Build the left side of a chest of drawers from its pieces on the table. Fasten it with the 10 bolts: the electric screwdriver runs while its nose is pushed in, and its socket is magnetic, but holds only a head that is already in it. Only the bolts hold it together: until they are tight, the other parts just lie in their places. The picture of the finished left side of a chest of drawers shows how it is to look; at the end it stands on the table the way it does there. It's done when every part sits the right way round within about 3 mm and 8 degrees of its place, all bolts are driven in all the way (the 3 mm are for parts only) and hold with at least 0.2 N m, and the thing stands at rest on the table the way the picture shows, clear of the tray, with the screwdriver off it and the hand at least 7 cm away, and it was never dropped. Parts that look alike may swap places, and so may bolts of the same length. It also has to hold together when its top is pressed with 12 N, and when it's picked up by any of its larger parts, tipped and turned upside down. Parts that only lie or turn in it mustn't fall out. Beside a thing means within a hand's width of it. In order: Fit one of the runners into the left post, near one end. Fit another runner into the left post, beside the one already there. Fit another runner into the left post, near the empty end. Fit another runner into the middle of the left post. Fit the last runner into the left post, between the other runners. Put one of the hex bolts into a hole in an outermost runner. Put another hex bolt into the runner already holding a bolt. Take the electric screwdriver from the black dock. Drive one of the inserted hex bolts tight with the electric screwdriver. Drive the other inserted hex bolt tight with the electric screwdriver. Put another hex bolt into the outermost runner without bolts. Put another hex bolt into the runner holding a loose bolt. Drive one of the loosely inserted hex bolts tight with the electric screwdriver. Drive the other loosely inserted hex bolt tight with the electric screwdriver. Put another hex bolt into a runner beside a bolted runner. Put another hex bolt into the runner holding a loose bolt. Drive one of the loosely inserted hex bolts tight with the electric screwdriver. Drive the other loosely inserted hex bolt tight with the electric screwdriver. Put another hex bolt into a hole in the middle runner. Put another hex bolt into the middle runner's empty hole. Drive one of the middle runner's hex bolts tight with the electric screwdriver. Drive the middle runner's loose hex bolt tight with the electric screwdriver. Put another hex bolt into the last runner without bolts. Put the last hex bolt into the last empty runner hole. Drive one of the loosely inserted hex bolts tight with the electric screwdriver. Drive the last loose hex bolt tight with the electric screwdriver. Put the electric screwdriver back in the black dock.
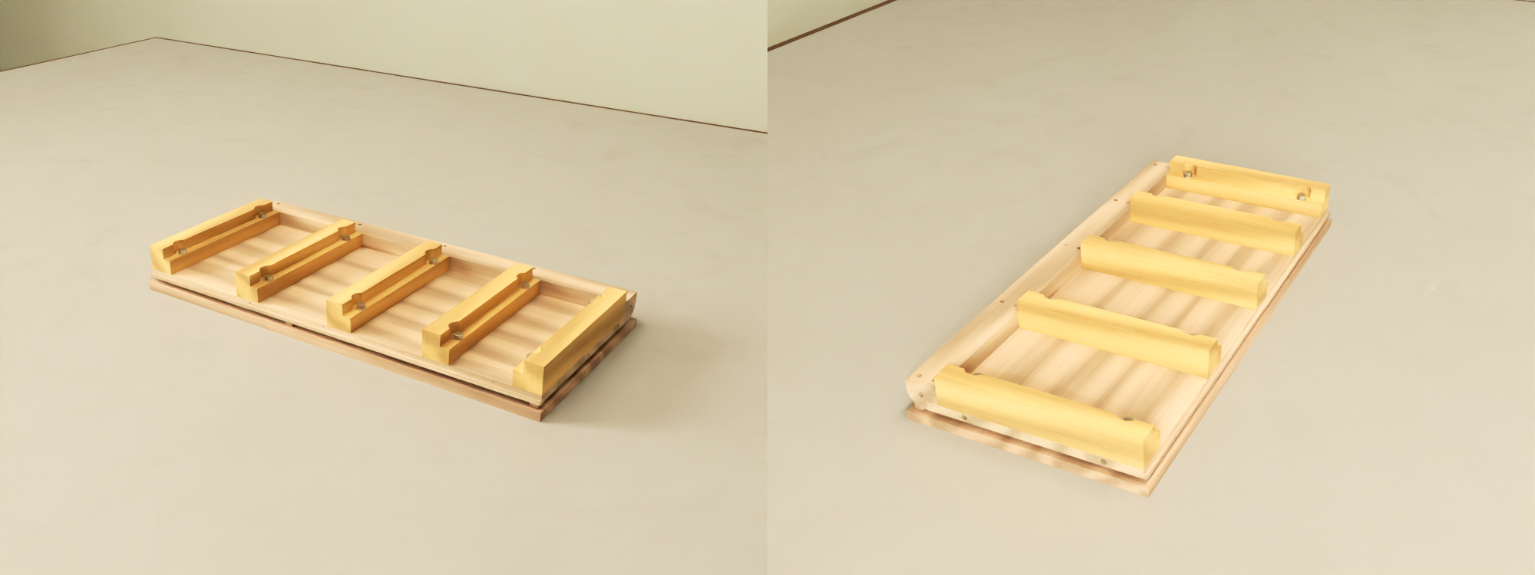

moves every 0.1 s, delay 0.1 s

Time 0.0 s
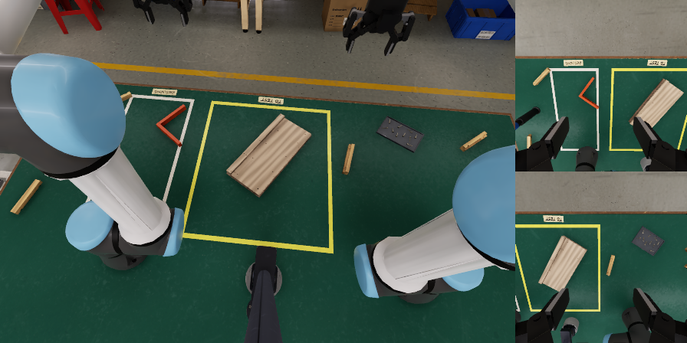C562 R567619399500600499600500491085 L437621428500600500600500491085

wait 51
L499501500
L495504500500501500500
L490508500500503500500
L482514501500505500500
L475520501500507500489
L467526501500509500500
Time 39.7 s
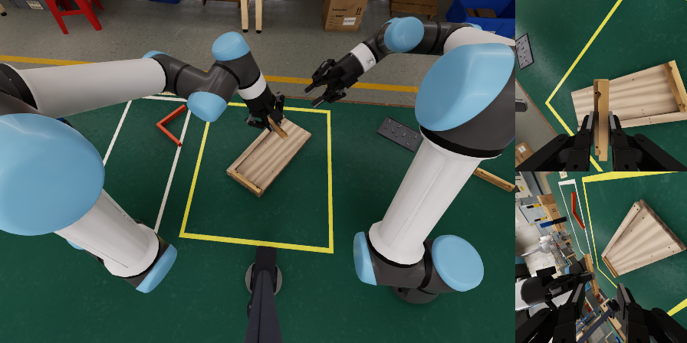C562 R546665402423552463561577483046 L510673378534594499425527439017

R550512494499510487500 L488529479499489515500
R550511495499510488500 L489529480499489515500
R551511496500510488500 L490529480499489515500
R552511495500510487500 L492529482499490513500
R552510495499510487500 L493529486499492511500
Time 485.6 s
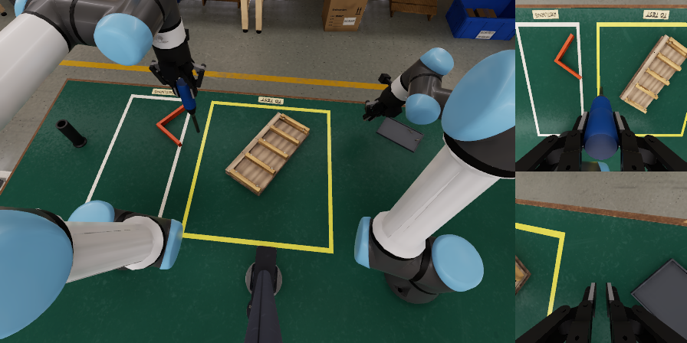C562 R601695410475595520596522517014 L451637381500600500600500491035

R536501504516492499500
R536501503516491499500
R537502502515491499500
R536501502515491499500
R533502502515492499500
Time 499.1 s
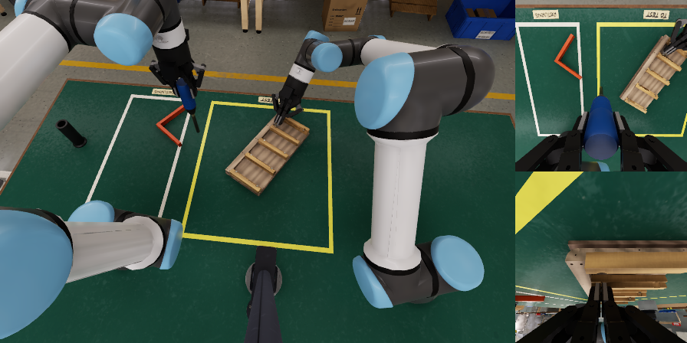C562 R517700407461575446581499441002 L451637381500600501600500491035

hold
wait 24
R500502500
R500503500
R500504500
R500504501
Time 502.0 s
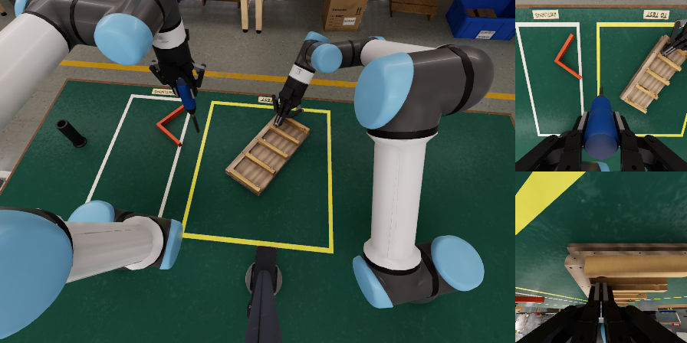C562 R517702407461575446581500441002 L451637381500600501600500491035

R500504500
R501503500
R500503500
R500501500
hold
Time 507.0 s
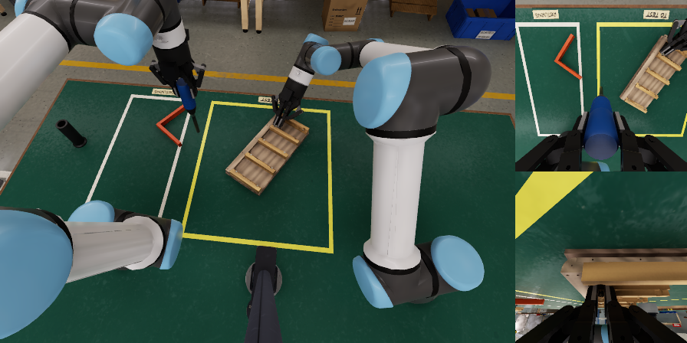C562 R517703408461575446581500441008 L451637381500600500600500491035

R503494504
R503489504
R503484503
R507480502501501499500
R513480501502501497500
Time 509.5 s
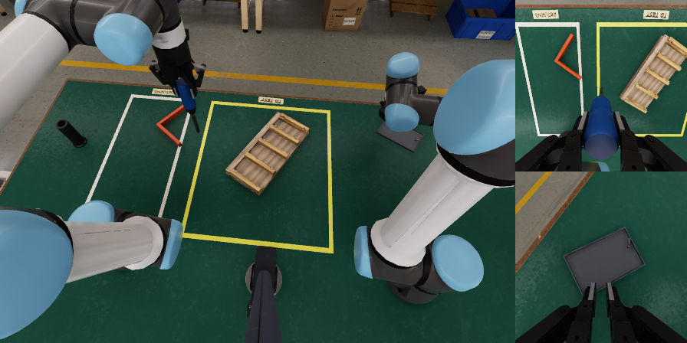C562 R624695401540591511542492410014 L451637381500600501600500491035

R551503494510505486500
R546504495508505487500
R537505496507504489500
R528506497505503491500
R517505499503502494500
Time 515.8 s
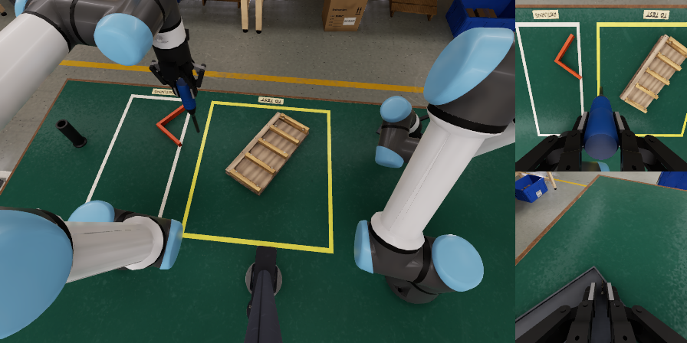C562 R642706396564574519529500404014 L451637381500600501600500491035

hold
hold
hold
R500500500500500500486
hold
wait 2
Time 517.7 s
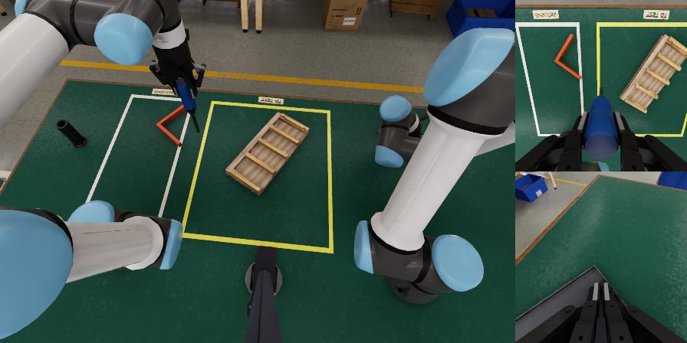C562 R641706396564574519529500404004 L451637381500600500600500491035

R492500503
R492501502
R493501501
R496502501
hold
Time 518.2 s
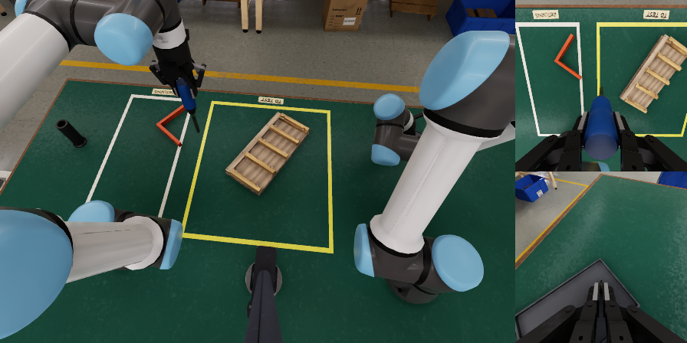C562 R637706398564574519529500404004 L451637381500600500600500491035

hold
hold
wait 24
R499500500500500500514
R499500500500500500508
R500500500
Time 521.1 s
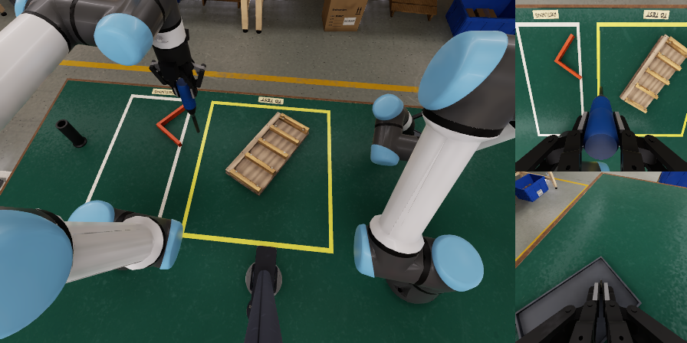C562 R637706398564574519529500404004 L451637381500600500600500491035

hold
hold
hold
hold
R500498500
R501496500
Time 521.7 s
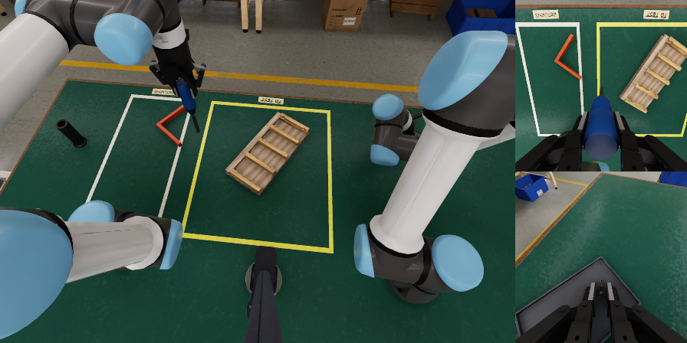C562 R637706398564575519529500404014 L451637381500600500600500491035

R502494501
R504492501
R509490502
R514490504500500500495
R517490505
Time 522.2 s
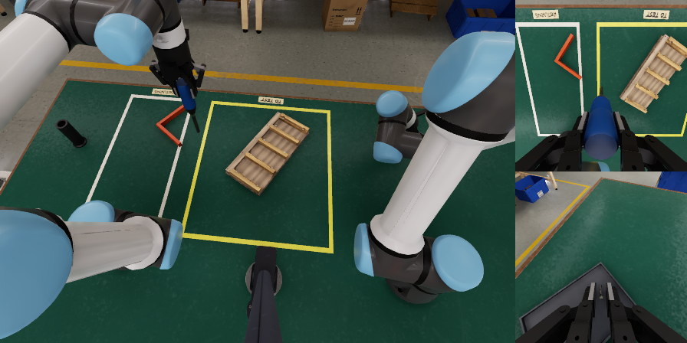C562 R640702398564575519529500404014 L451637381500600500600500491035

R518491506
R514493505
R508496503
R503498501
hold
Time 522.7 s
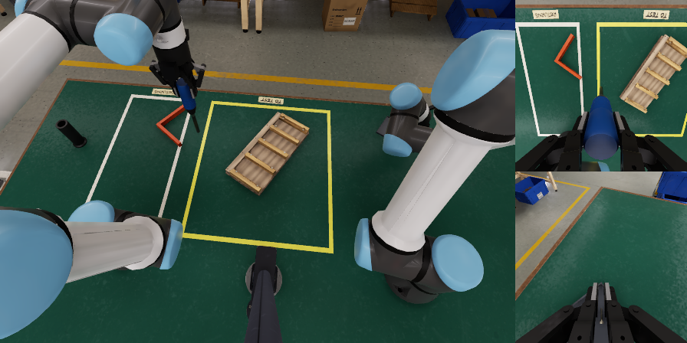C562 R647699401564575519529500404008 L451637381500600501600500491035

hold
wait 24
R499501500
R497502499
R494504497
R489507497
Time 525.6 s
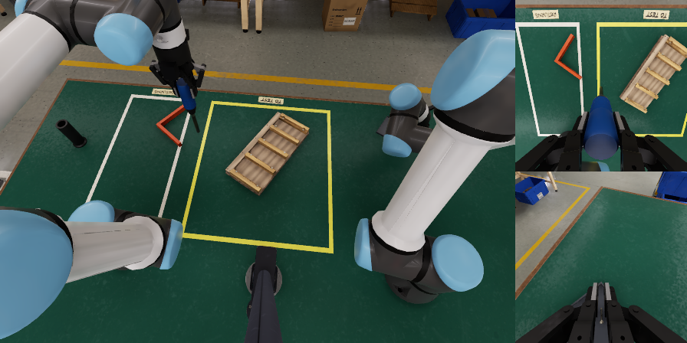C562 R646700400564574519529500404008 L451637381500600500600500491035

R486509497
R486510496
R490510497
R493510498
R496508499
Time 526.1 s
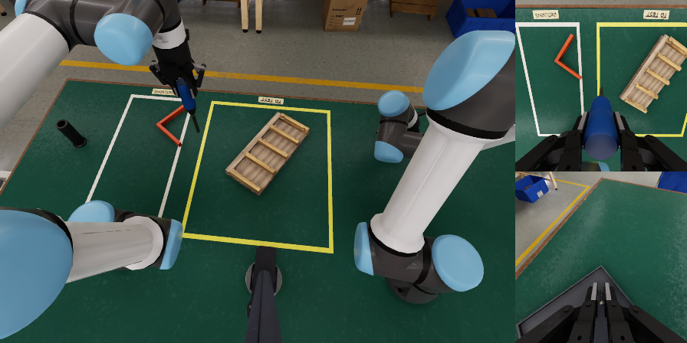C562 R639705399564574519529500404008 L451637381500600501600500491035

R499506500
R500505500
hold
R501501500
hold
hold
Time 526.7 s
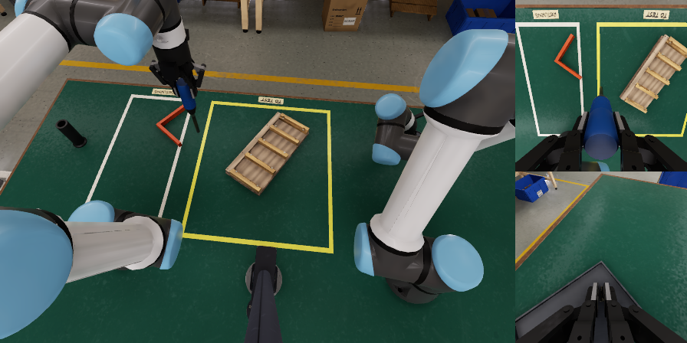C562 R639707399564574519529500404008 L451637381500600501600500491035

hold
hold
R500501500500500500495
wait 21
R500500500
R500497500
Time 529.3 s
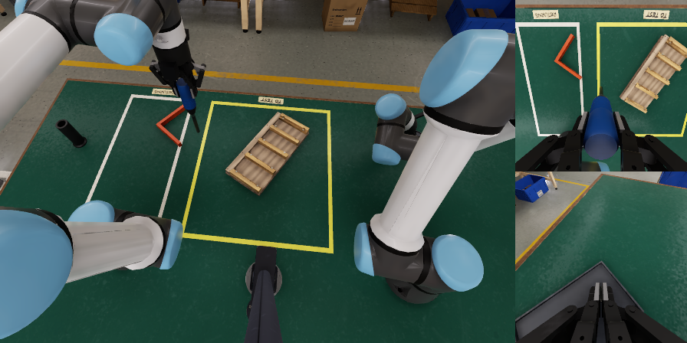C562 R639707399564574519529500404002 L451637381500600500600500491035

R500492500
R499488499499500501500
R494486499498499502500
R489486500497498504500
R481488501496498507500
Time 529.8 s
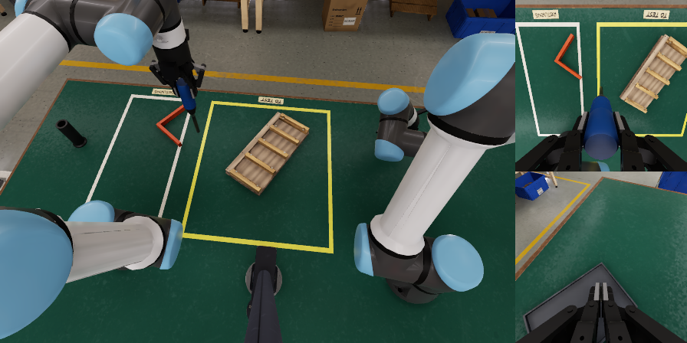C562 R637701398562577518531498405002 L451637381500600500600500491035

R473492501494497509500
R466495500492495511500
R461498500491494514500
R458498500490494515500
R459499499490494515500
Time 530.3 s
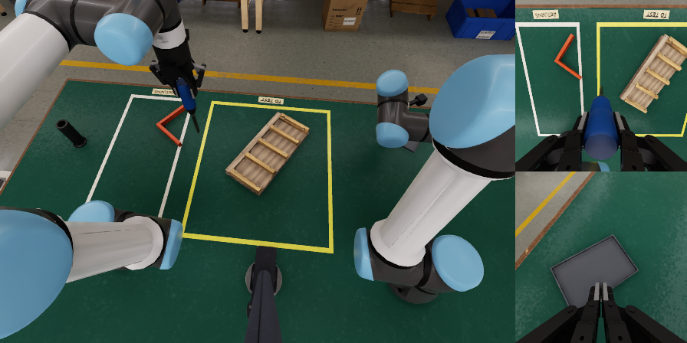C562 R618698398543589510540491409002 L451637381500600500600500491035

R458499499490494516500
R459500499490494516500
R460500500490494515500
R460500500490494515500
R459500500490494515500
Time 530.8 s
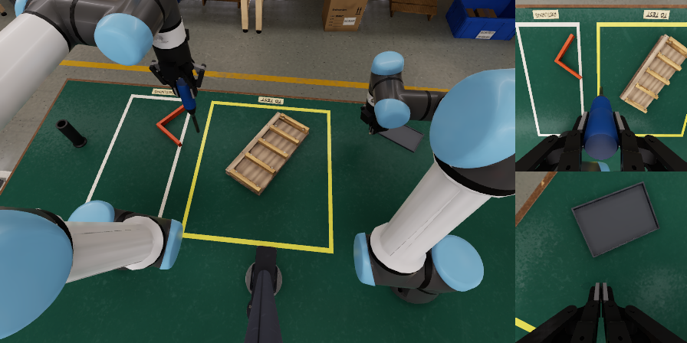C562 R596697397518598496553487416002 L451637381500600500600500491035

R458500500490494515500
R459499500490494515500
R460498500490494515500
R460499500490494515500
R459499500490494515500
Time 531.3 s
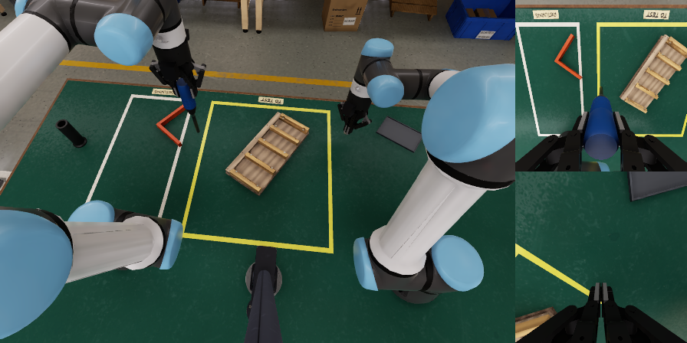C562 R573696396494597478565487425002 L451637381500600501600500491035

R458499500490494515500
R459499500490494515500
R459500500490494515500
R460500500490494515500
R461501500491495515500
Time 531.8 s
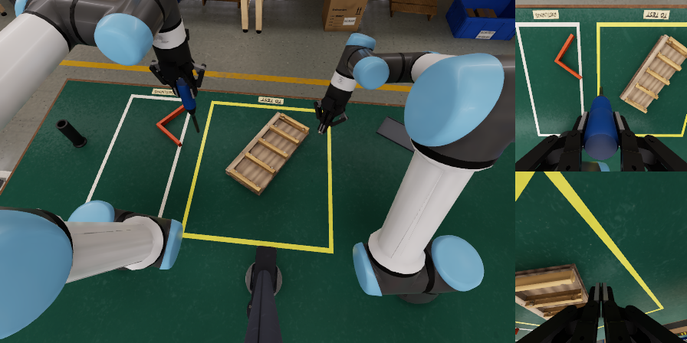C562 R550695395473587459576493435002 L451637381500600501600500491035

R463502501491495514500
R470505501493496511500
R477508500494497508500
R486510501496498506500
R493511501
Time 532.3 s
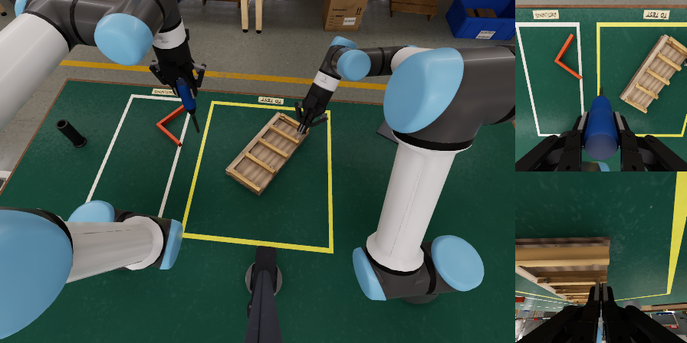C562 R535698395462575446581499442002 L451637381500600501600500491035

R498510501
R499507501
hold
R500501500
hold
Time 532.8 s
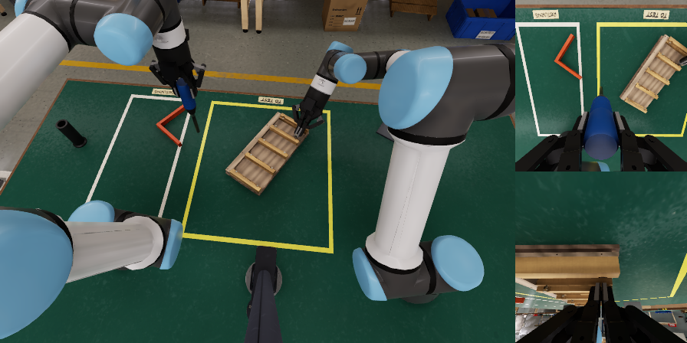C562 R535701395462575446581499442002 L451637381500600500600500491035

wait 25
R500502499
R500503498
R500504498
R500505499
hold
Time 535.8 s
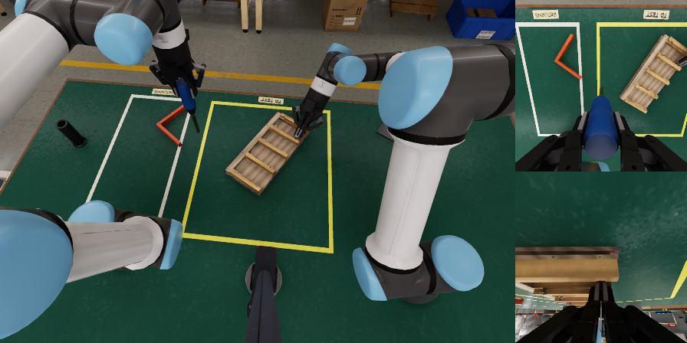C562 R535703395462575446581499442002 L451637381500600501600500491035

hold
hold
hold
hold
hold
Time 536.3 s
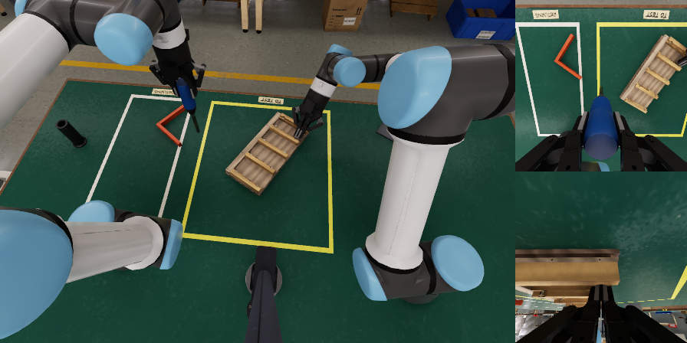C562 R535703395462575446581499442002 L451637381500600500600500491035

hold
hold
hold
hold
hold
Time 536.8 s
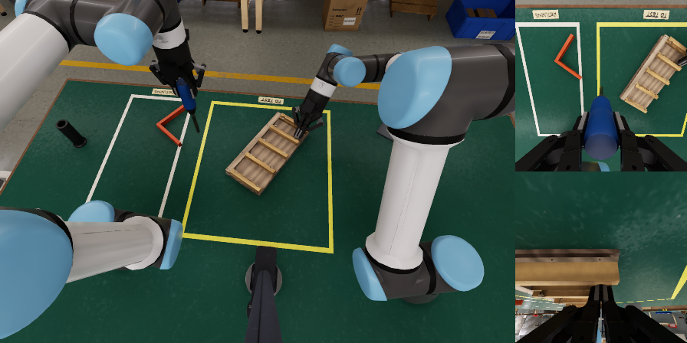C562 R535703395462575446581499442002 L451637381500600500600500491035

hold
hold
hold
hold
hold
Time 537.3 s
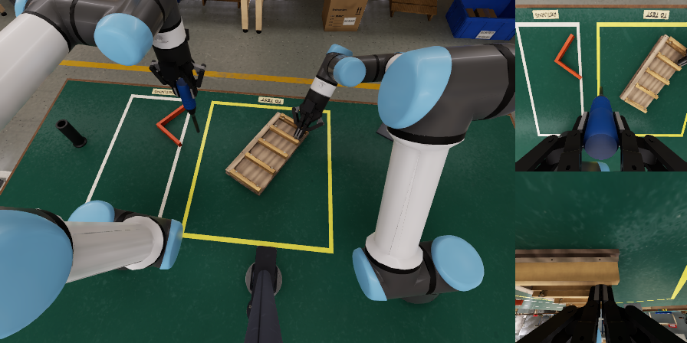C562 R535703395462575446581499442002 L451637381500600500600500491035

hold
hold
hold
hold
hold
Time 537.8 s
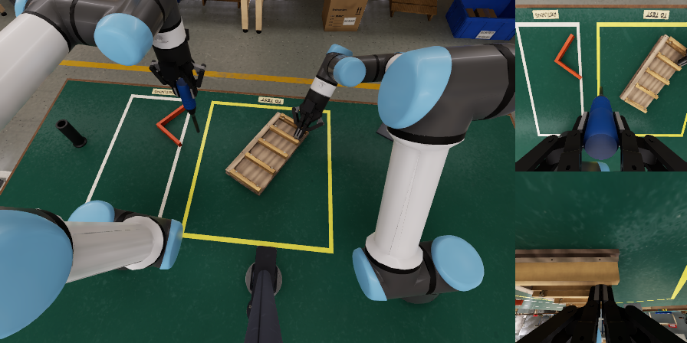C562 R535703395462575446581499442002 L451637381500600500600500491035

hold
hold
hold
hold
hold
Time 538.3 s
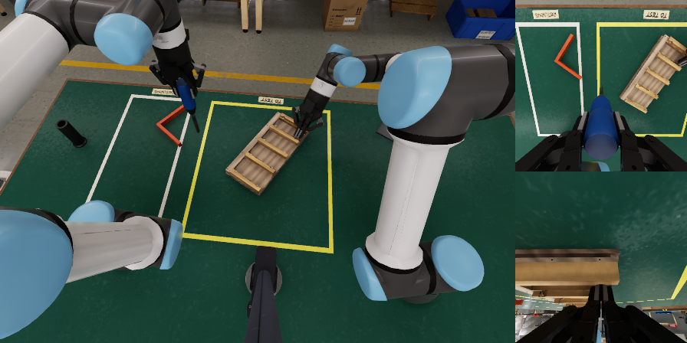C562 R535703395462575446581499442002 L451637381500600500600500491035

hold
hold
hold
hold
R500500500500500500514
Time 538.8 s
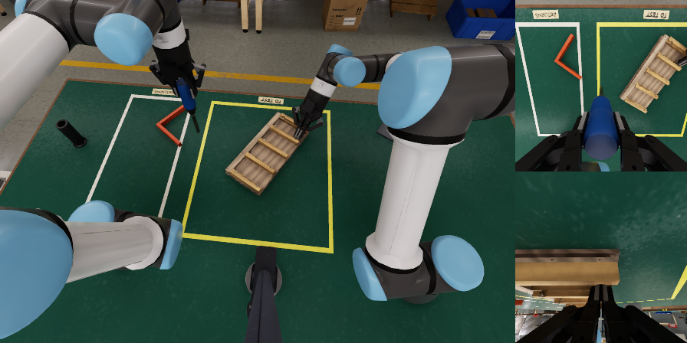C562 R535703395462575446581499442002 L451637381500600500600500491035

R500500500500500501508
hold
hold
hold
hold
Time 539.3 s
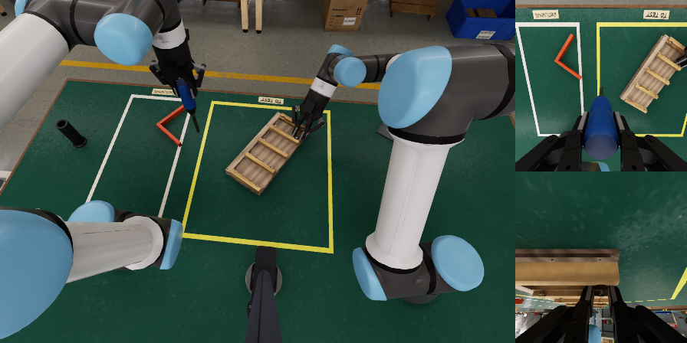C562 R535703395461575446581500442020 L451637381500600500600500491035

hold
R500500500500500499504
R500500500500500499515
R501500501
R501499502500500500495
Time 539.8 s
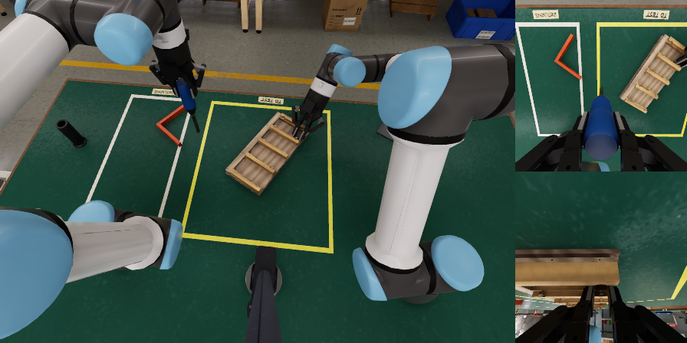C562 R535703395462575446581499442029 L451637381500600500600500491035

R502496502
R503492503
R503486504
R502482503
R500481500502500500500
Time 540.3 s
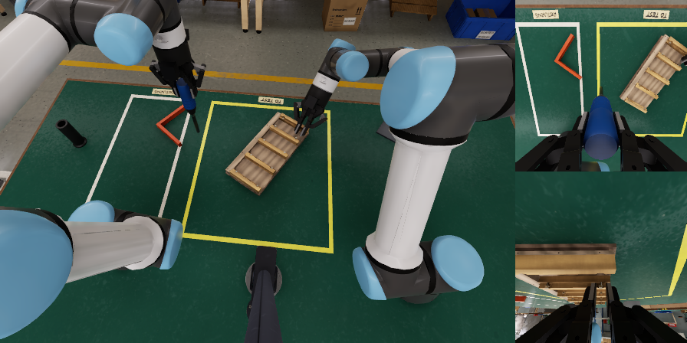C562 R536697396462575446581500441014 L451637381500600500600500491035

R496482494504500500500
R490486486507501499500
R485492480511502499500 L501499500
R479497474514503499500 L506500502
R475500469517504498500 L513501505
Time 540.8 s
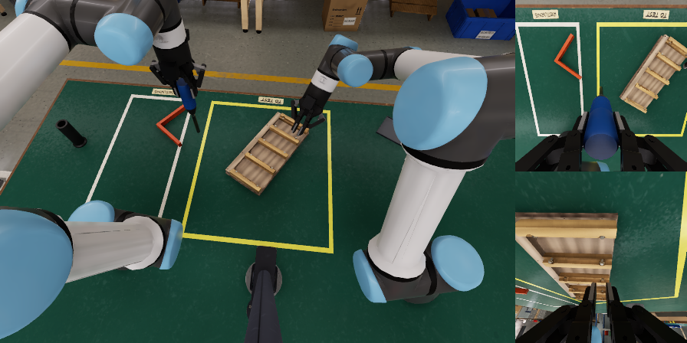C562 R530691388461583460580508440014 L452638381500600501600500491035

R473503466518504498500 L522503508
R472504465519504498500 L531503510
R474505466519504498500 L540505514
R474504467519503499495 L547507516
R473504467519503499500 L550508517
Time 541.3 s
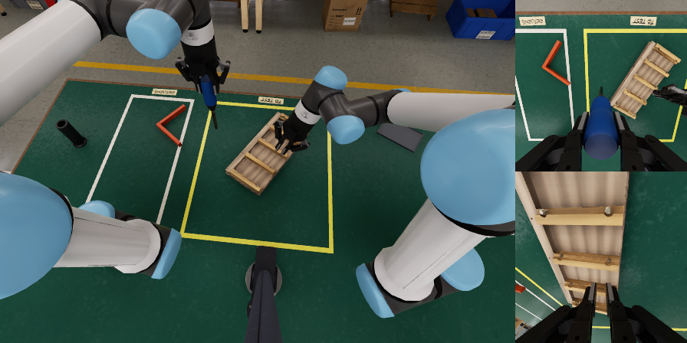C562 R515694369463593493577526441012 L471641388499600500600501491035

R474505468518504499500 L549507516
R477506471516504499500 L550507517
R480508475514503499500 L550508518
R486511482510502499500 L548509518
R491513488506501500500 L547510517
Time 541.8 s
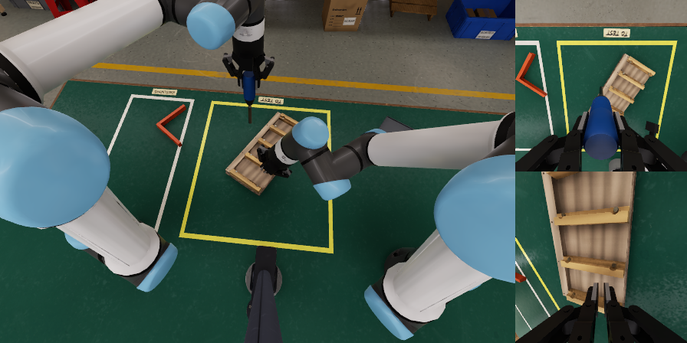C562 R504698355466592521574540446007 L498645398499600500600501491035

R495514494503500500500 L541512514
R498514498 L534514511
R500511500 L524516508
R500508500 L515516505
R499506500 L507513503
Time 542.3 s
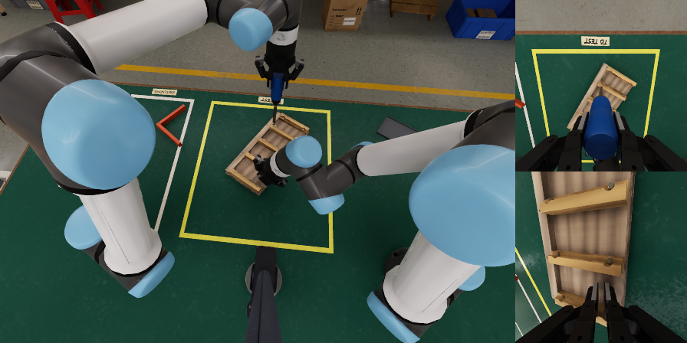C562 R503704353466591524574541447007 L515654404500600500600500491035

R499506501 L501510502
L500506501
R500507501 L500503500
hold
hold
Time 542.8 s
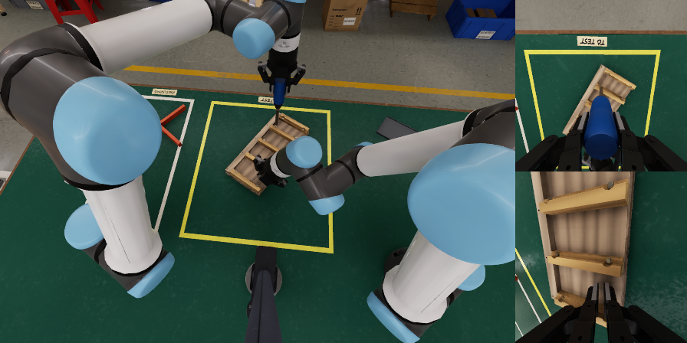C562 R503704353466591524574541447007 L515657404500600501600500491035

hold
hold
hold
L500500500
hold
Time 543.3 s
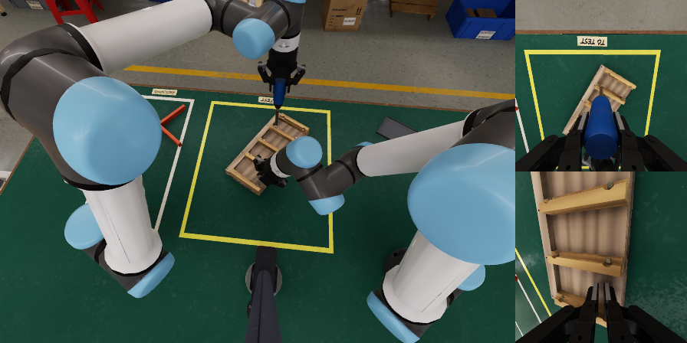C562 R503704353466591524574541447007 L515657404500600501600500491035

hold
hold
hold
hold
hold
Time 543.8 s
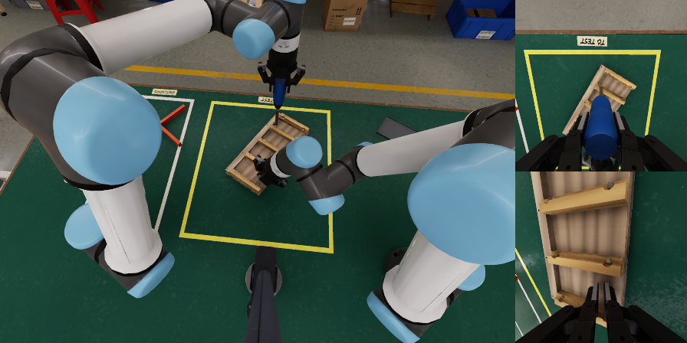C562 R503704353466591524574541447007 L515657404500600501600500491035

hold
hold
hold
hold
hold
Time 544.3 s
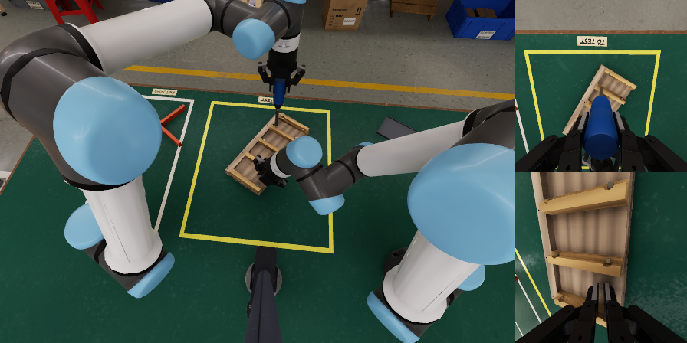C562 R503704353466591524574541447007 L515657404500600501600500491035

hold
hold
hold
hold
hold
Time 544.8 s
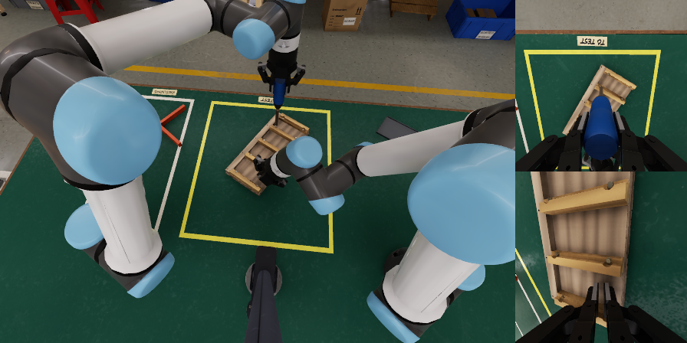C562 R503704353466591524574541447007 L515657404500600501600500491035

hold
hold
hold
hold
hold
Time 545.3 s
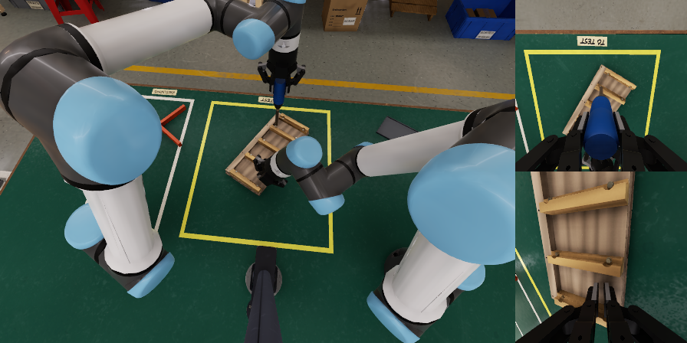C562 R503704353466591524574541447007 L515657404500600501600500491035

hold
L499501500
L498504500
L499506501
L500506500
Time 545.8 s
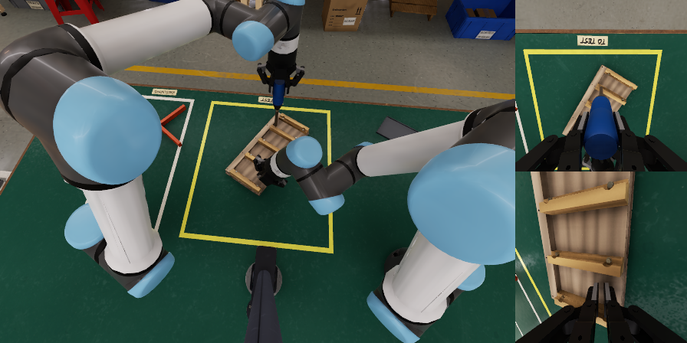C562 R503704353466591524574541447007 L515659404500600501600500491035

L500505500
L499505500
R499507501500500500500 L500506500
L500505500
hold
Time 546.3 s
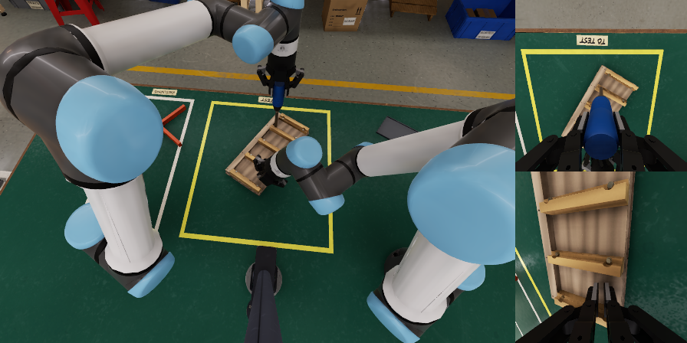C562 R503704354466591524574542447007 L515661405500600501600500491035

L499505500
hold
L500505499
L500505499
hold
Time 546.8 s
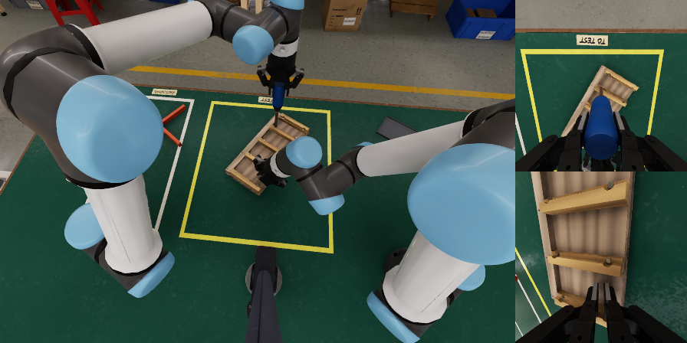C562 R503704354466591524574541447007 L515661405500600501600500491035

L499505500
L499506500
hold
hold
hold
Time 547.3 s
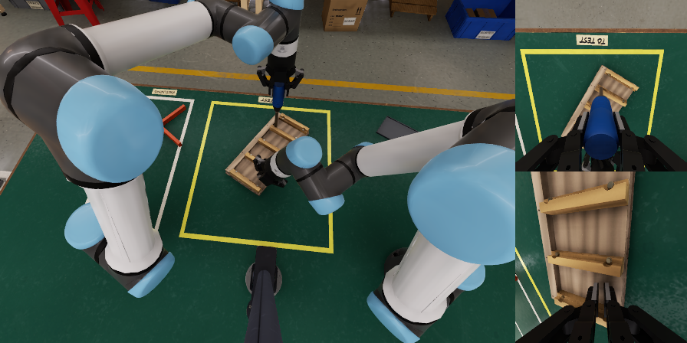C562 R503704354466591524574541447007 L515661405501600500600499491035

hold
hold
hold
hold
hold
